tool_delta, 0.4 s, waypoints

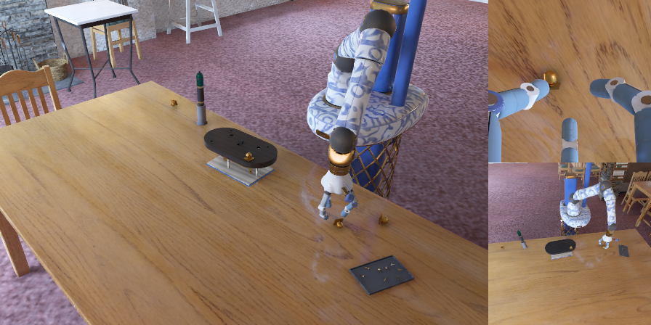R 271 863 1070, -1 100 1, -95 -1 31, 49, tips 0 -33 146, 28 16 147, -28 16 147. Base. Camera 933, 0 54 84, 100 0 0

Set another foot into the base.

R515471508501501498500t500500500i499500500m500500500
